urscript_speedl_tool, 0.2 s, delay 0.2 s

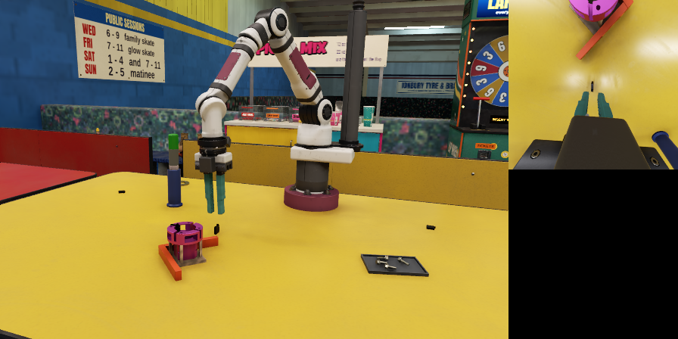R -88 278 881, 4 100 3, -92 3 38, 17. Camera 340, 0 20 98, 100 -2 0

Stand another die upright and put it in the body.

speedl(in_tool([0.005, -0.003, 0.021, -0.02, 0.05, -0.05]), a=5)
rq_move(202)
